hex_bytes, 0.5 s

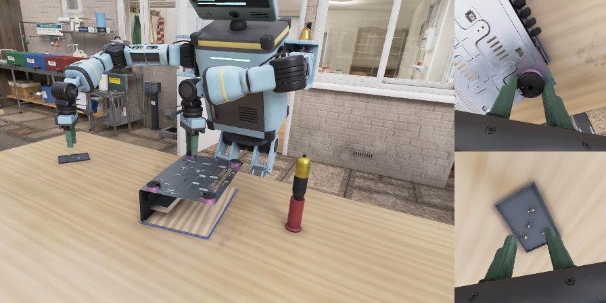R -615 409 1119, 0 100 0, 24 0 -97, 40. L -105 349 944, 0 100 0, -48 0 88, 36. Base. Camera 480, 2 35 94, 100 -5 0

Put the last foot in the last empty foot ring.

800800800800800800A2C80080A822800800800FF5800800800
